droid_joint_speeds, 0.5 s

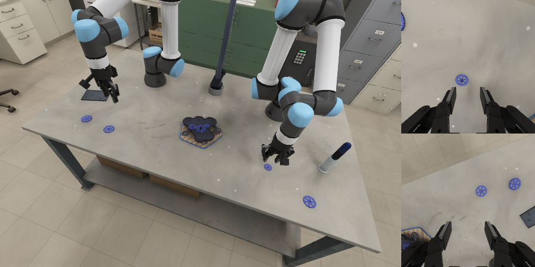R joints -10 -1 108 107 89 9, 543 -367 235, 0 1 -100, -33 -94 -1, 60. L joints -14 3 126 129 90 0, 506 390 98, -2 -1 -100, 25 -97 1, 44. Camera 1088 195 796, -65 -16 -75, -32 95 7

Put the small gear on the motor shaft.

[-0.35, 0.14, 0.21, 0.36, 0.01, -0.06, 0.29, -0.07, 0.20, 0.09, 0.30, 0.00, -0.01, 0.48]
